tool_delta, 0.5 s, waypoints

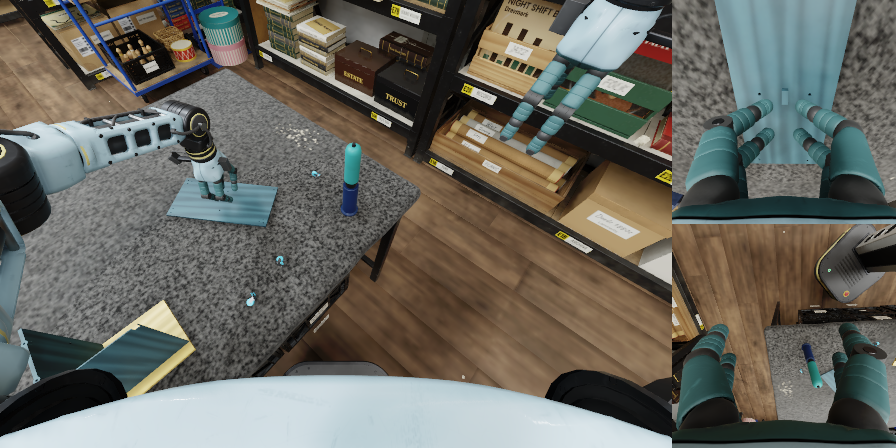R 293 242 330, 0 100 0, -71 0 -70, 112, tips 19 -66 131, 19 66 131, -19 66 131, -19 -66 131. L -296 563 450, 0 100 0, 13 0 99, 22, tips 19 19 131, 19 -19 132, -19 -19 132, -19 19 131. Base. Head 0 58. Camera 1379, 0 85 53, 100 0 0

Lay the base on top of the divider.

R500500500500500500500t500500500i500500500 L501500526500500502499t500500500i500500500m500500500r500500500 B500500499
